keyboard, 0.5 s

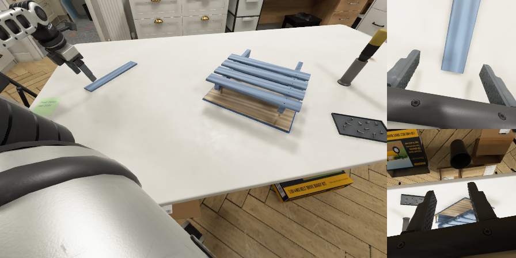R 446 214 -7, -18 87 47, -94 0 -35, 47. L -419 340 573, 13 97 21, 84 0 -54, 89. Base. Head 39 49. Camera 398, 0 76 65, 100 0 0

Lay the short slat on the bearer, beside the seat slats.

L> d7 f34 s4 q2 x32
